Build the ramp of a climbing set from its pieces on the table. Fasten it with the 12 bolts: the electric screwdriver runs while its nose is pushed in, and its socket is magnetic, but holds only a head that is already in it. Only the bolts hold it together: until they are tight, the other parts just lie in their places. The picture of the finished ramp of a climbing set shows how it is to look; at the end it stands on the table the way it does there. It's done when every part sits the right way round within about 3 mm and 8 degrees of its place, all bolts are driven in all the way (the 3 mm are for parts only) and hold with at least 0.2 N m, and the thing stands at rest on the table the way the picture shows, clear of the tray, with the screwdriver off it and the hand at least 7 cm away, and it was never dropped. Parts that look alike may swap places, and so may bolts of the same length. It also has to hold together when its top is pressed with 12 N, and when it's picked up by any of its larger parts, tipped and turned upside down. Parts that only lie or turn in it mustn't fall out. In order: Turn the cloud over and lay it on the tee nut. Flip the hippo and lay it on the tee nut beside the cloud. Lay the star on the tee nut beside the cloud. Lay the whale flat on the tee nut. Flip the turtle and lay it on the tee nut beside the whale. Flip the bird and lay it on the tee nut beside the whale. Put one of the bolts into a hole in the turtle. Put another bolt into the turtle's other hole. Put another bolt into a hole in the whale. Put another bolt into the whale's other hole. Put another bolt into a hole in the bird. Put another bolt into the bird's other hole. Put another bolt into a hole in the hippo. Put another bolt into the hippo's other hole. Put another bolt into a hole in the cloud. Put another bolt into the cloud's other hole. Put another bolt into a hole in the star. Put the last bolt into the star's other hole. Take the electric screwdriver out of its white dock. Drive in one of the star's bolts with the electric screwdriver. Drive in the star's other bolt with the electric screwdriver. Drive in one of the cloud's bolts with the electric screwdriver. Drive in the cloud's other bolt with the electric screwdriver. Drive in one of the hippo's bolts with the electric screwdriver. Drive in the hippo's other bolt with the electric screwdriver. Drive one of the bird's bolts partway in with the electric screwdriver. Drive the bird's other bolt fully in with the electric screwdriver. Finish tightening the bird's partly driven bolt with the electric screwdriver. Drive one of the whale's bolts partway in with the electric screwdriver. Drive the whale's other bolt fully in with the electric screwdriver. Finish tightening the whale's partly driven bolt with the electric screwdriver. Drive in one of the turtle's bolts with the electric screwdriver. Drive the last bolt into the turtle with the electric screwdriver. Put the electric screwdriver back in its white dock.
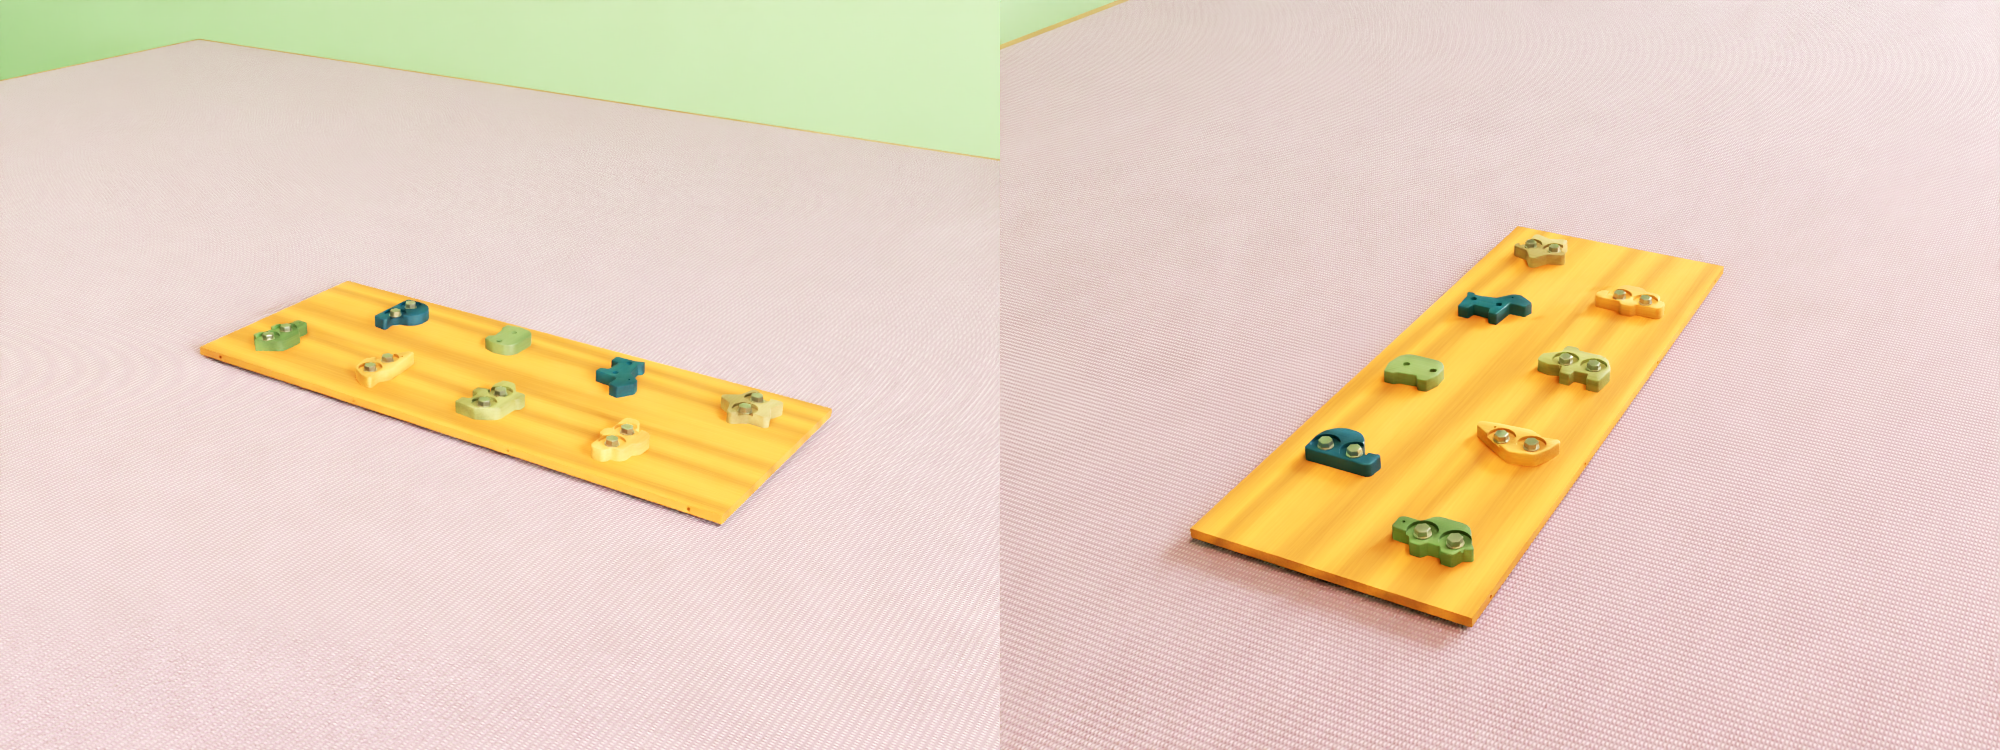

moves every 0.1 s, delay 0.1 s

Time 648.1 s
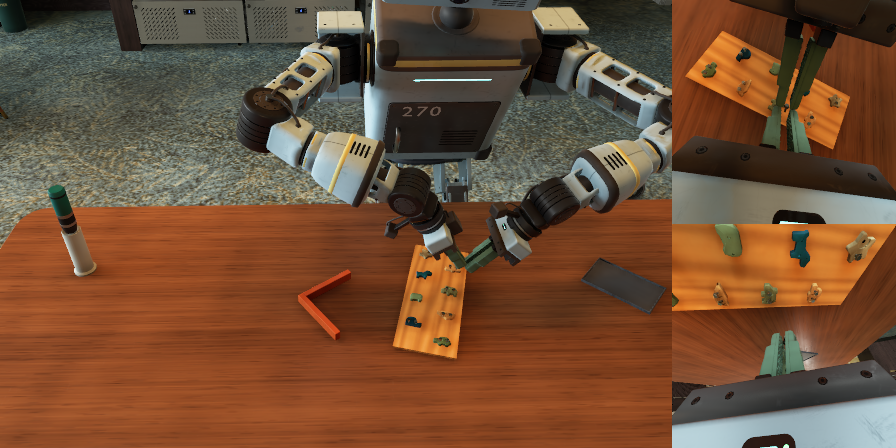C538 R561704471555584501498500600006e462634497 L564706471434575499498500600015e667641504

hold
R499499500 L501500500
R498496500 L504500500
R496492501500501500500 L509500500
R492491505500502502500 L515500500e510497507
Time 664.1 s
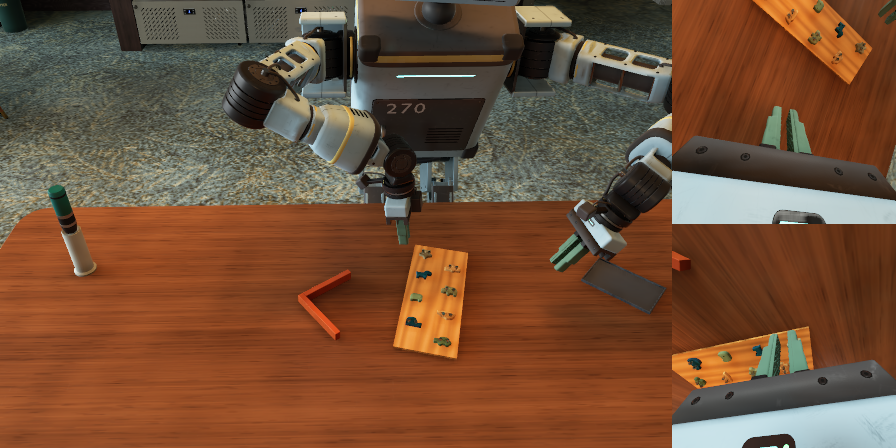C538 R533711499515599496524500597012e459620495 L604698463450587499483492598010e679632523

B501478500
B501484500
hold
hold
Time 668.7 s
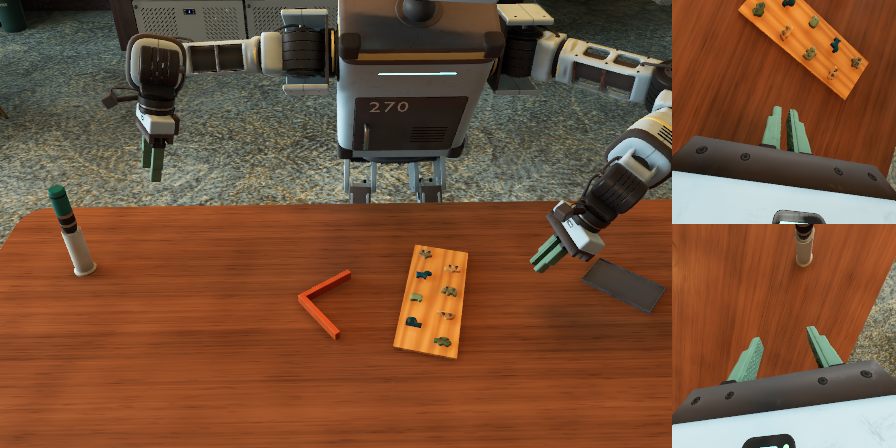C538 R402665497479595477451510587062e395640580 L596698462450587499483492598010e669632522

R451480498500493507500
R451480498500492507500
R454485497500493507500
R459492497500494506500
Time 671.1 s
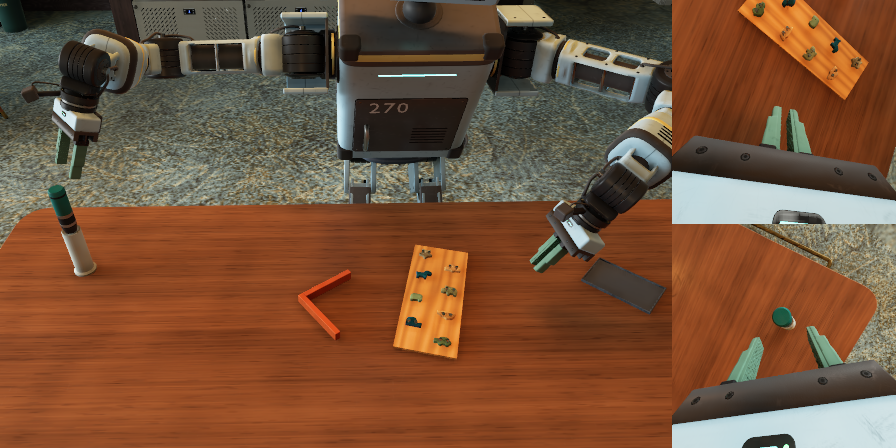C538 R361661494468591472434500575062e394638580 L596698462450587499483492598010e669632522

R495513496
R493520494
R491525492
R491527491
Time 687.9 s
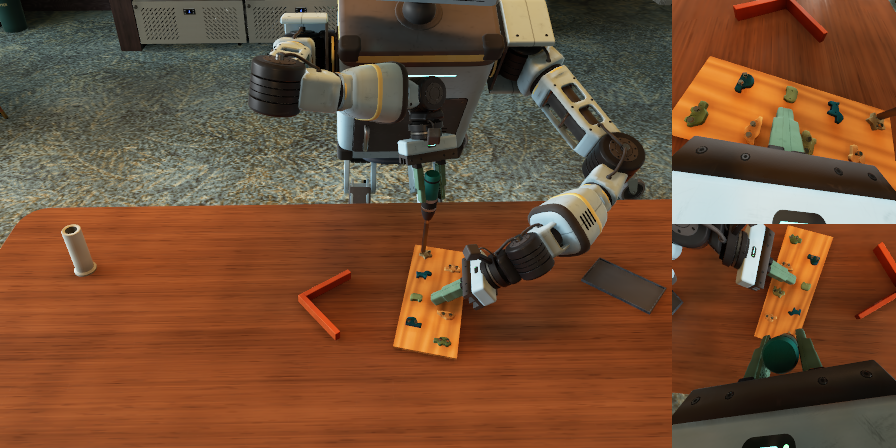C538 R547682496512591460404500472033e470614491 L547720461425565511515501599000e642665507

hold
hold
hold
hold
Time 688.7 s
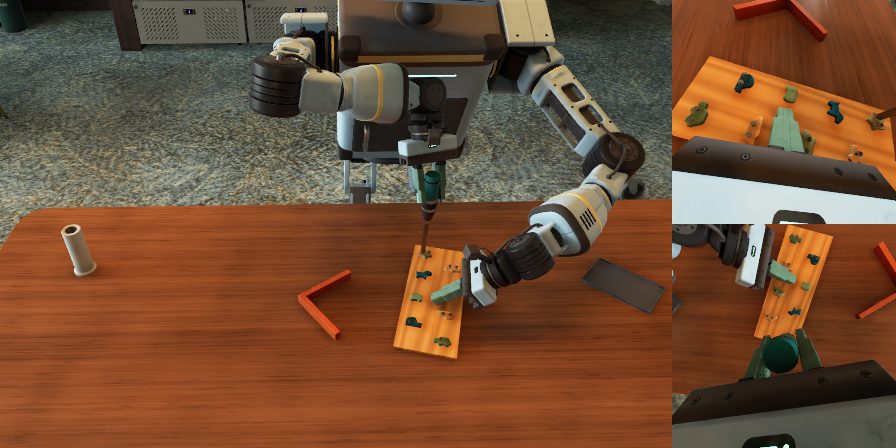C538 R547682496512591460404500472033e470614491 L547720461425565511515501599000e642665507

hold
hold
hold
Re496542493
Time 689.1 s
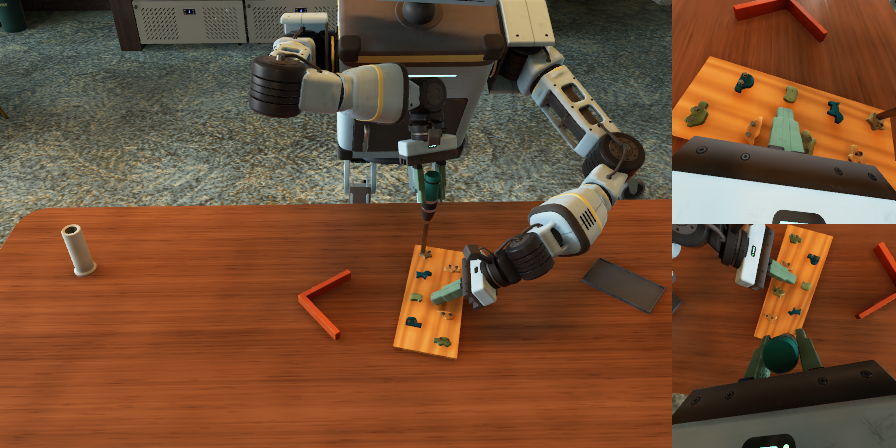C538 R547682496512591460404500472033e470615491 L547720461425565511515501599000e642665507

R500504499
hold
hold
hold
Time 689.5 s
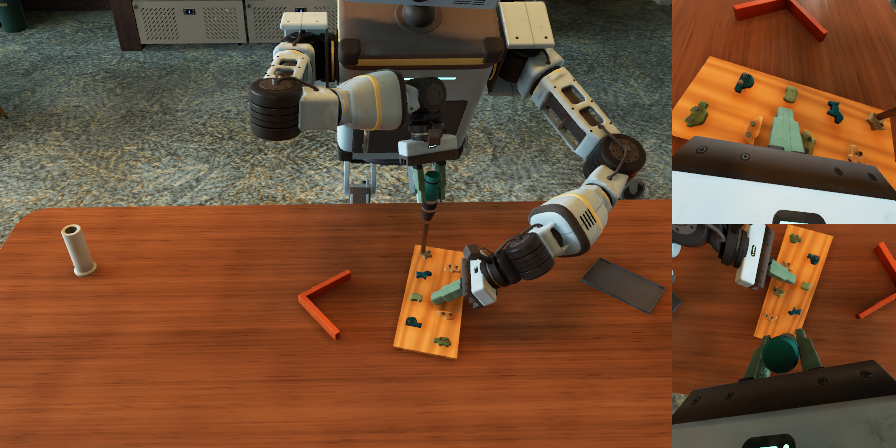C538 R547682496512591460404500472033e469625489 L547720461425565511515501599000e642666507

hold
hold
R500504499
hold
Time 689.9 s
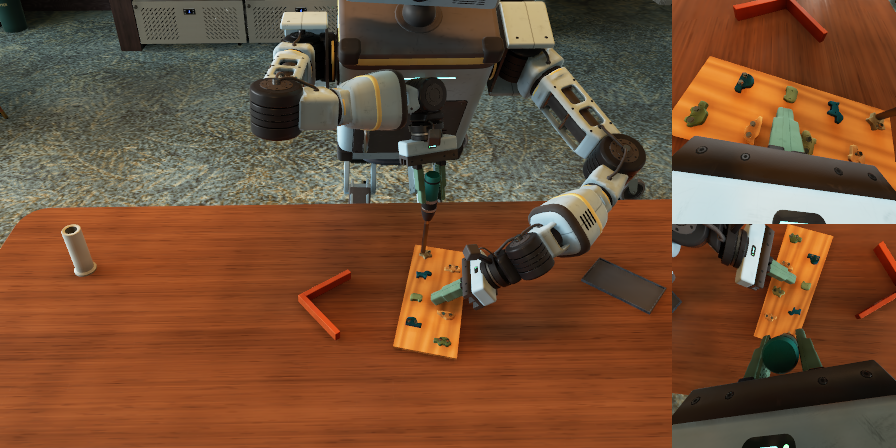C538 R547682496512591460404500472033e469625489 L547720461425565511515501599000e642666507

R500504499
hold
R500504499
hold
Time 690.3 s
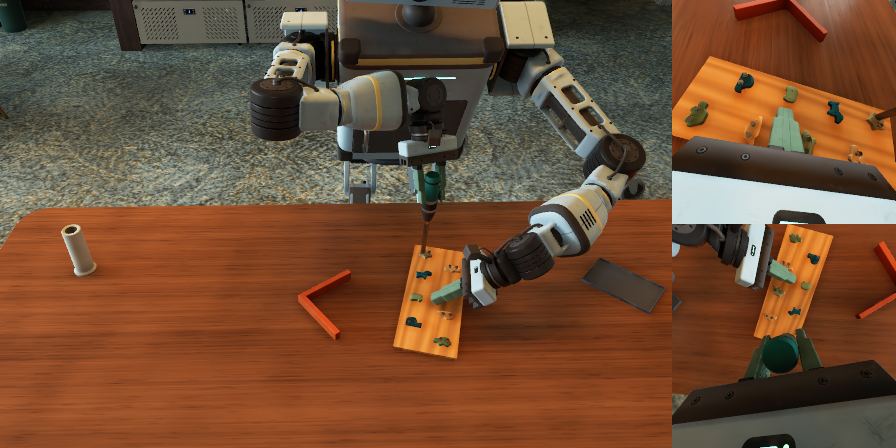C538 R547682496512591460404500472033e469625489 L547720461425565511515501599000e642666507

R500504499
hold
hold
R499504499
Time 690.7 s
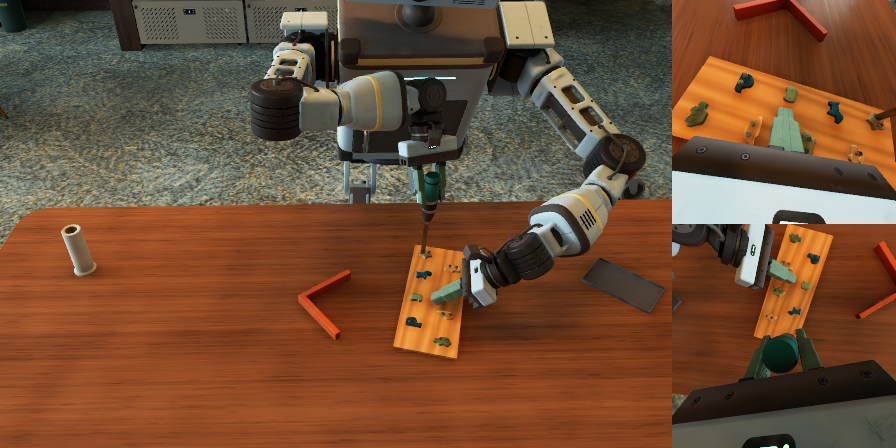C538 R547683496512591460404500472033e469625489 L547720461425565511515501599000e642666507

hold
R500504499
hold
R500504499
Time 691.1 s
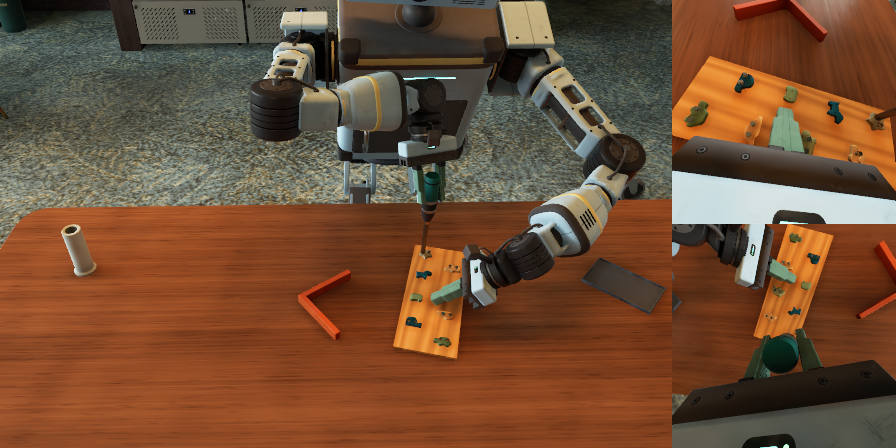C538 R547683496512591460404500472033e469625489 L547720461425565511515501599000e642666507

hold
hold
hold
R500504499
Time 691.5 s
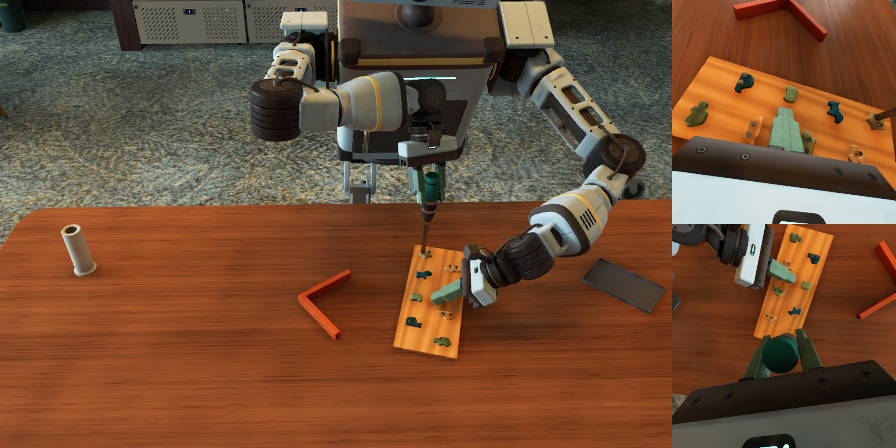C538 R547683496512591459404500471033e469625489 L547720461425565511515501599000e642666507

hold
hold
hold
hold
hold
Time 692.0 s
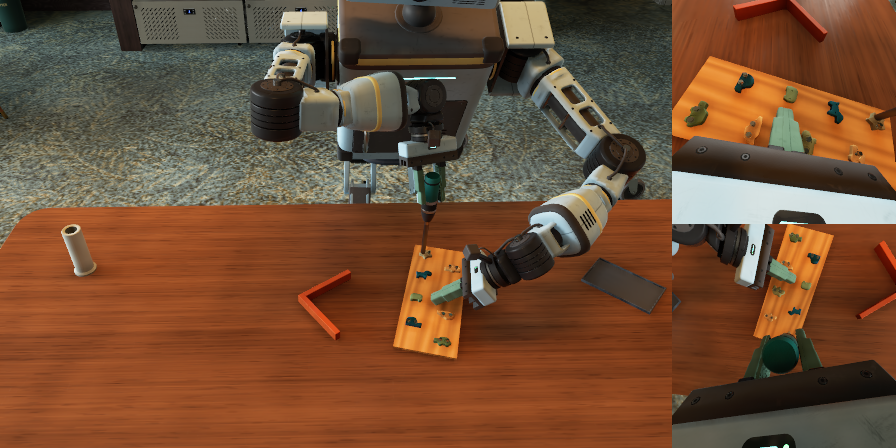C538 R547683496512591459404500472033e469625489 L547720461425565511515501599000e642666507

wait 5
R499502498
R499499498
R499496499
R500492499
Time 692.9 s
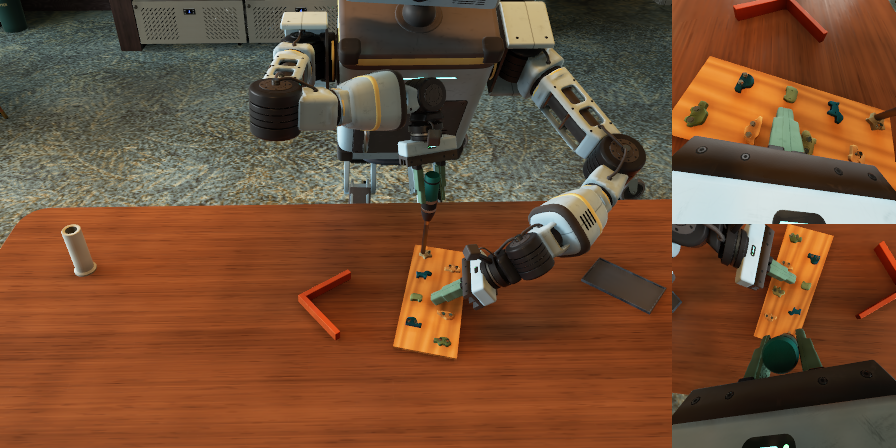C538 R547682496512591460404500472033e469625489 L547720461425565511515501599000e642666507

R502487498
R505487498
R508493498
R509498498 L502514502
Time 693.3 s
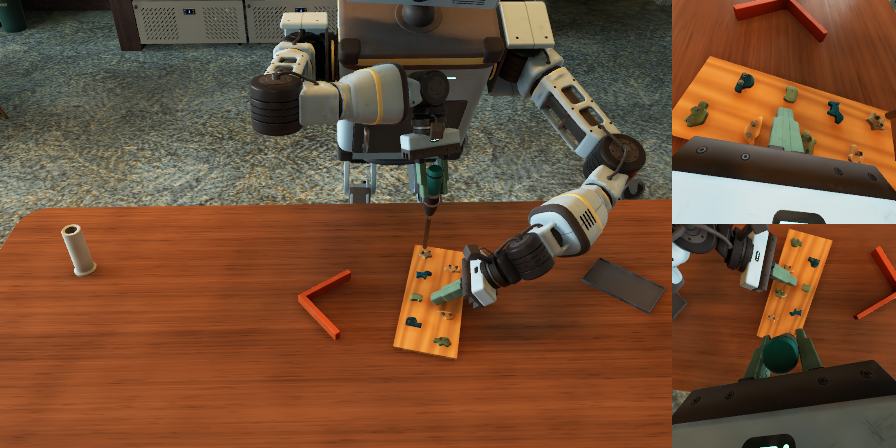C538 R548678496512591460404500472033e470623489 L547720461425565511515501599000e642666507

R505500498
hold
hold
hold
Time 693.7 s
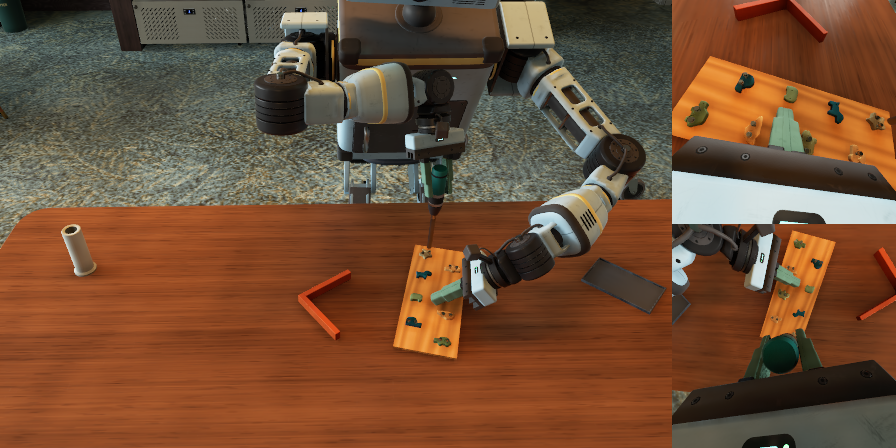C538 R550678495512591460404500472033e472622489 L547720461425565511515501599000e642666507

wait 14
R501500499
R501502499
R500504499
R500504499
R500504499
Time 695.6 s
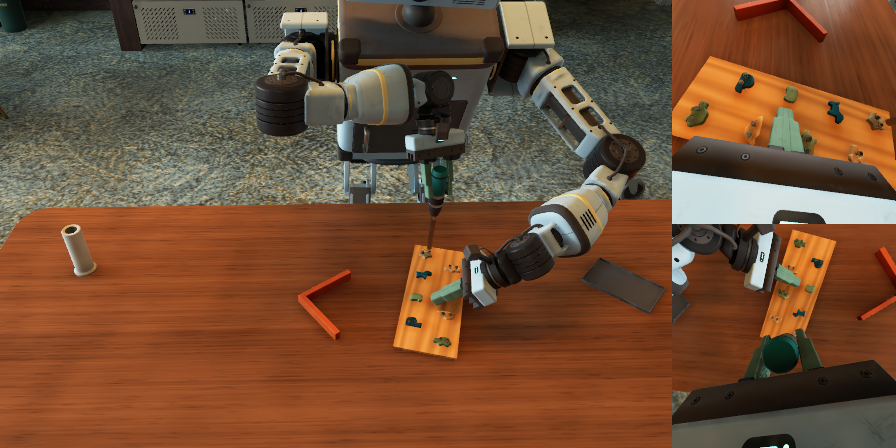C538 R550678495512591460404500472033e472623489 L547720461425565511515501599000e642666507

R500505499
R500505499
R500504499
R500504499
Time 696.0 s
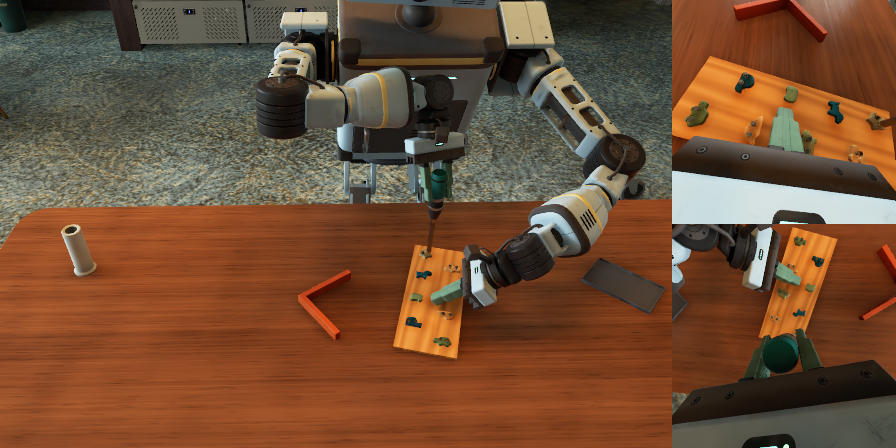C538 R550681495512591460404500472033e472624489 L547720461425565511515501599000e642666507

R500505499
hold
hold
hold
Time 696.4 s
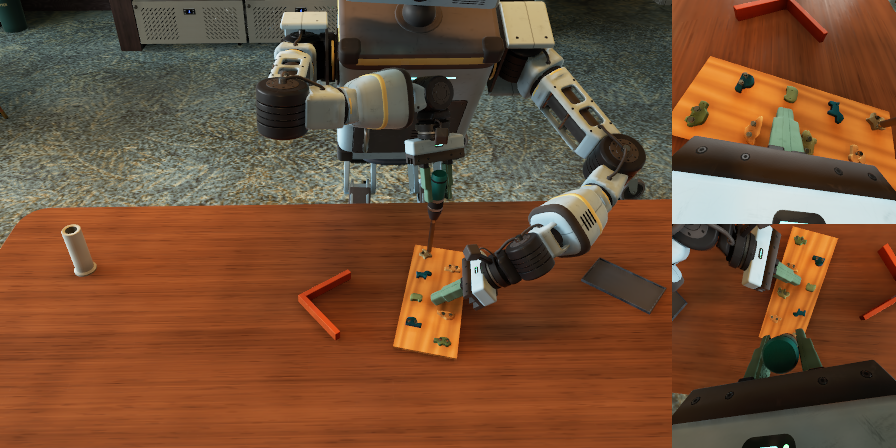C538 R550681495512591460404500472033e472624489 L547720461425565511515501599000e642666507

hold
R500503499
R500504499
hold
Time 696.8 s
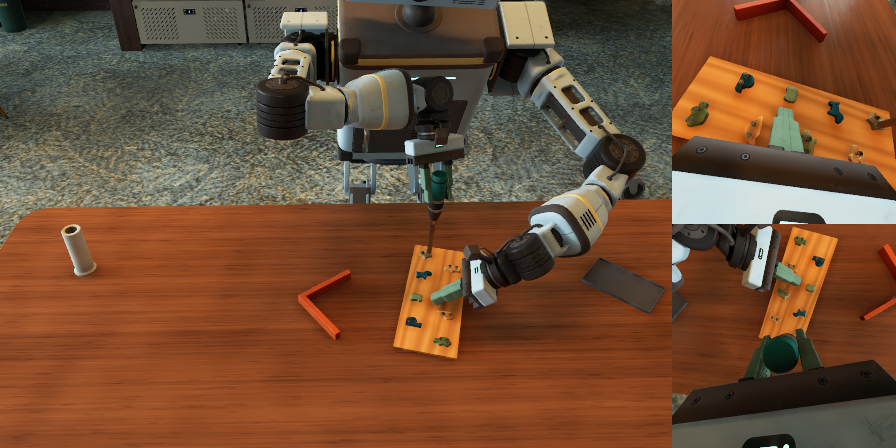C538 R550681495512591460404500472033e472624489 L547720461425565511515501599000e642666507

hold
hold
R500504499
hold
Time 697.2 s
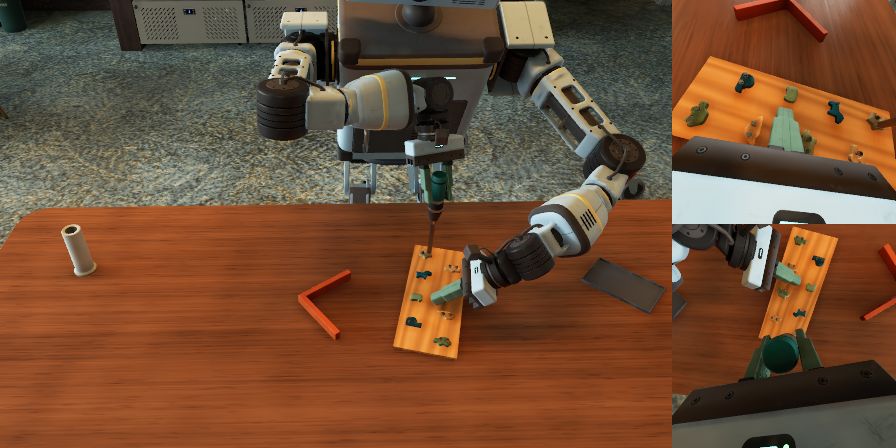C538 R550682495512591460404500472033e472625489 L547720461425565511515501599000e642666507

hold
hold
R500504499
hold
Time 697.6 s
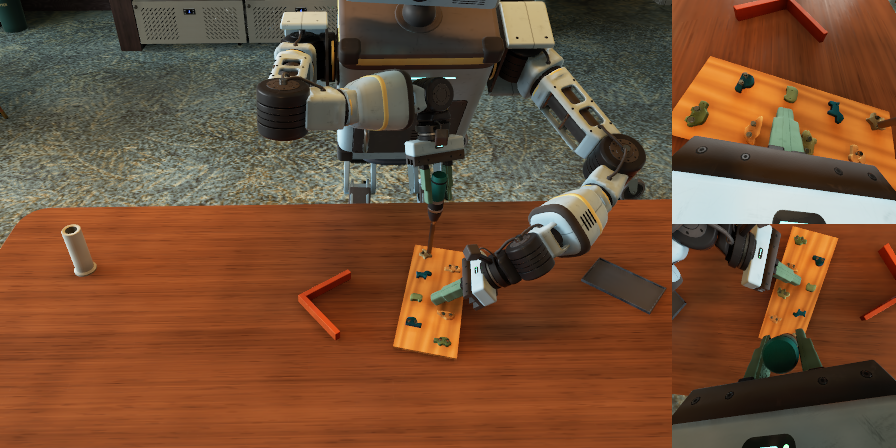C538 R550682495512591460404500472033e472625489 L547720461425565511515501599000e642666507

hold
R499504499
hold
hold
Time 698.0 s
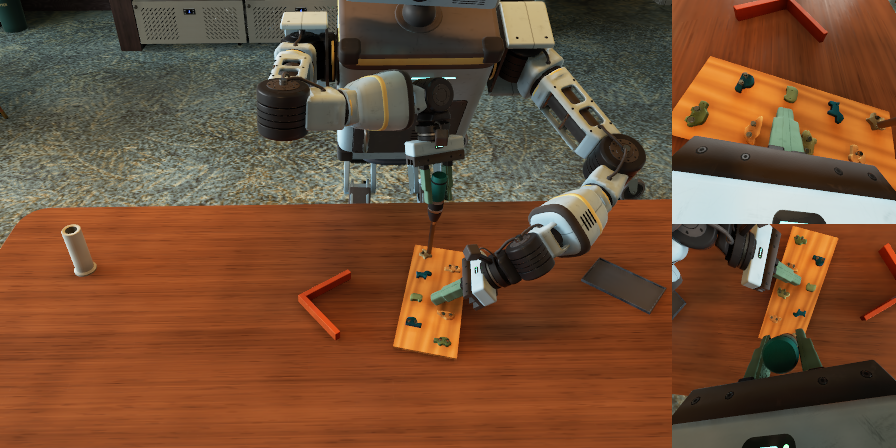C538 R550682495512591460404500472033e472625489 L547720461425565511515501599000e642666507

hold
hold
Re500519498
R500504499
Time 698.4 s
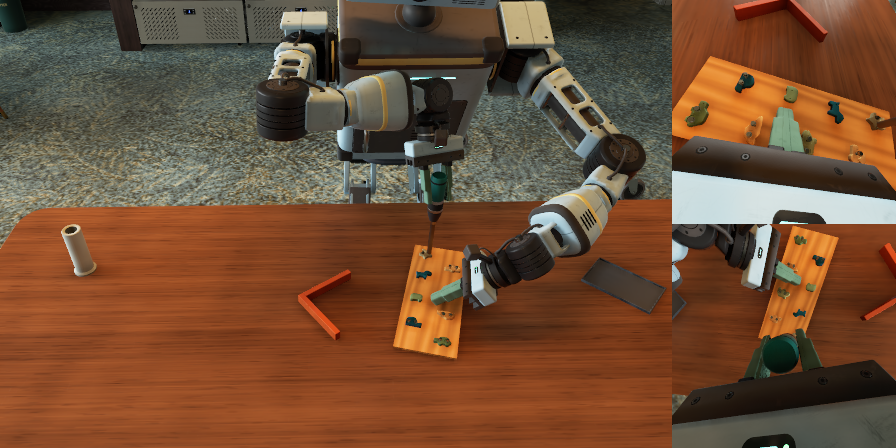C538 R550682495512591460404500472033e472625489 L547720461425565511515501599000e642666507

hold
hold
hold
hold
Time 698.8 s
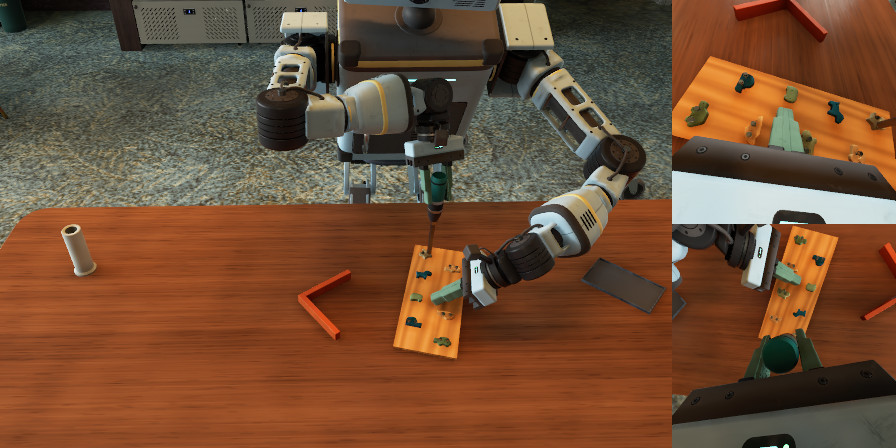C538 R550682495512591459404500472033e472629488 L547720461425565511515501599000e642667507

R500504499 L502513503
hold
R500505499
L501514502
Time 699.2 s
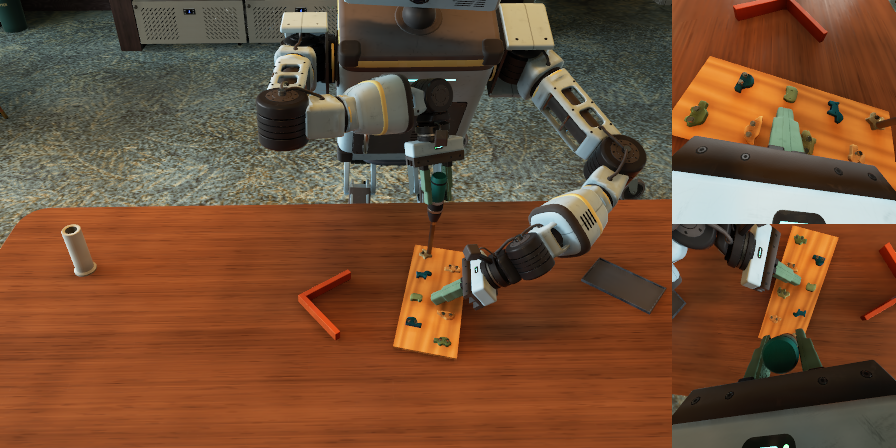C538 R550682495512591460404500472033e472629488 L547720461425565511515501599000e642667507

hold
hold
hold
hold
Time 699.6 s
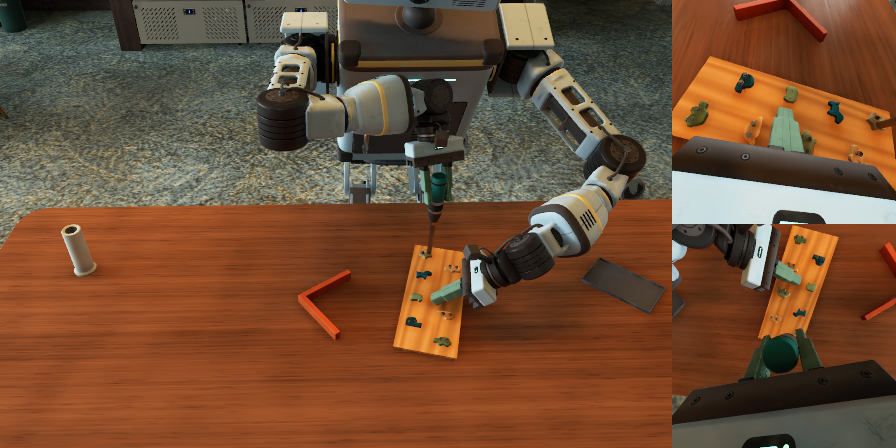C538 R550682495512591459404500472033e472630488 L547720461425565511515501599000e642667507

hold
hold
hold
hold
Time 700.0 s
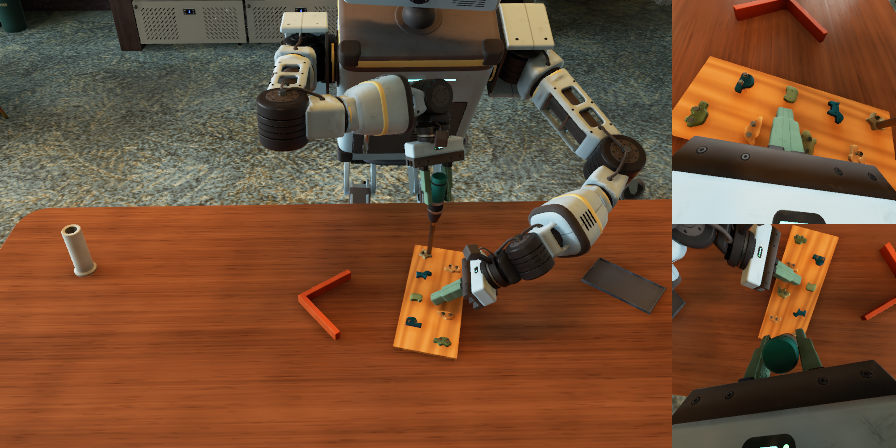C538 R550683495512591459404500472033e472630488 L547720461425565511515501599000e642667507

R500504499
hold
hold
R500504499
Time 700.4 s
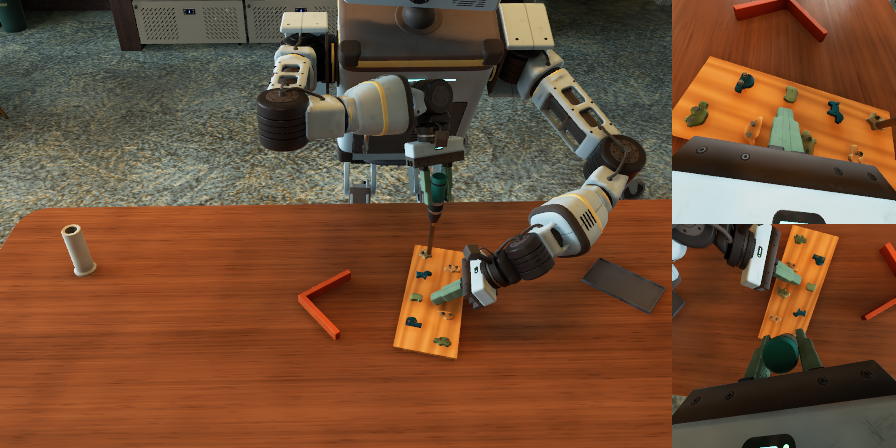C538 R550683495512591459404500472033e472630488 L547720461425565511515501599000e642667507

hold
hold
R499504499
hold
